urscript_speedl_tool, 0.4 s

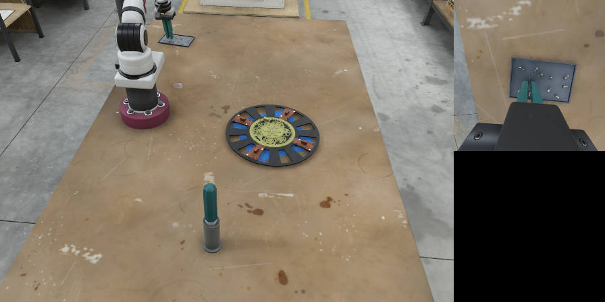R -261 777 1582, 5 98 17, 96 0 -27, 6. Camera 1563, 0 69 72, 100 0 0

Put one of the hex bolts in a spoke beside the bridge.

speedl(in_tool([-0.119, 0.116, -0.065, -0.29, -0.32, -0.08]), a=5)
rq_move(255)
